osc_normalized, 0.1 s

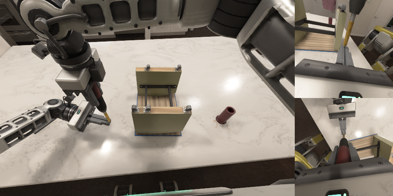R 341 126 1025, 0 0 -100, 99 -11 0, 30. L 343 136 863, -25 -95 -17, -97 26 -1, 2. Base. Head -4 53. Camera 114 -5 1307, 60 -4 -80, -7 -100 0

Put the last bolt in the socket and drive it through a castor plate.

[0.000, 0.000, 0.002, 0.000, 0.000, 0.120, 0.64, -0.002, -0.001, 0.002, 0.000, 0.000, 0.000, 1.00, 0.000, 0.000, 0.000, 0.000, 0.000]
